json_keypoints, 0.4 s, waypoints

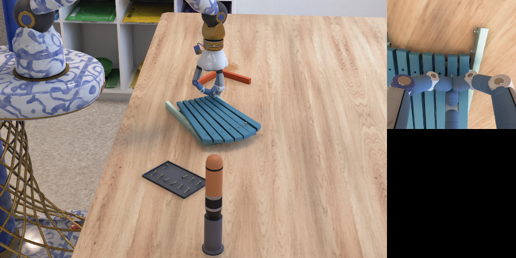R 546 97 52, -2 -3 -100, 100 8 -2, 0, tips 0 -7 133, 7 4 132, -7 4 133. Base. Camera 634 -1666 903, -7 87 -48, 100 8 0
{"arm": {"points": [547.9, 101.3, 172.4, 535.7, 96.2, 52.7, 555.7, 97.9, 52.2], "thumb": [0.0, -7.3, 132.5], "index": [6.9, 4.3, 132.3], "middle": [-6.7, 4.4, 132.9]}, "base": [0.0, 0.0, 0.000]}

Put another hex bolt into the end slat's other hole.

{"arm": {"points": [547.9, 101.6, 168.9, 535.4, 96.5, 49.3, 555.9, 98.3, 48.8], "thumb": [0.0, -1.6, 127.9], "index": [0.8, 0.9, 128.0], "middle": [1.0, -0.6, 126.9]}, "base": [0.0, -0.1, 0.000]}
